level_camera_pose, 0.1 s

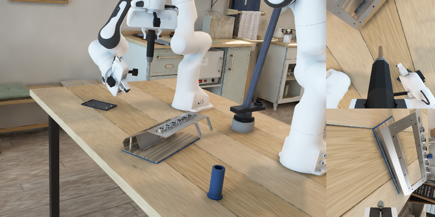R -126 454 1625, 62 55 -56, 20 -80 -56, 2. L -31 201 1535, 0 100 1, -98 1 -20, 28. Camera 595, 3 31 95, 100 -8 0
R468614656562555444520420444002 L492550634500600501402501480028

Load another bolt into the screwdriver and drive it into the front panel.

R472611652567545441486430430000 L492550634500600501402501480000
